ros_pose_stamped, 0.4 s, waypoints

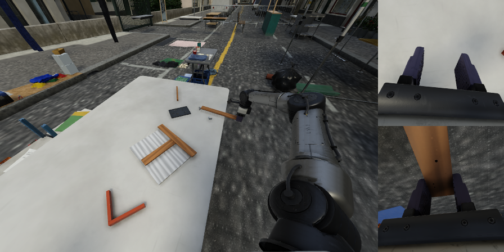R 268 -818 16, -1 0 -100, 8 -100 0, 37. L 436 329 239, 57 0 -82, 0 -100 0, 52. Base. Head -57 45. Camera 204 -68 597, 39 -59 -71, -84 -54 0
right_pose: {position: {x: 0.2677, y: -0.8175, z: 0.0163}, orientation: {x: 0.999, y: 0.041, z: -0.004, w: 0.002}}
right_gripper: {position: 0.0375}
left_pose: {position: {x: 0.4364, y: 0.3292, z: 0.2387}, orientation: {x: -0.954, y: -0.001, z: -0.301, w: 0.002}}
left_gripper: {position: 0.0520}
base: {forward: 0.0000, left: 0.0000, turn_left: 0.000}
head: {pan: -0.995, tilt: 0.784}

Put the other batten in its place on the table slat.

right_pose: {position: {x: 0.2740, y: -0.8129, z: 0.0161}, orientation: {x: 0.996, y: 0.088, z: -0.004, w: 0.002}}
right_gripper: {position: 0.0275}
left_pose: {position: {x: 0.4365, y: 0.3293, z: 0.2388}, orientation: {x: -0.954, y: -0.001, z: -0.301, w: 0.002}}
base: {forward: 0.0001, left: 0.0000, turn_left: 0.000}
head: {pan: -0.994, tilt: 0.785}
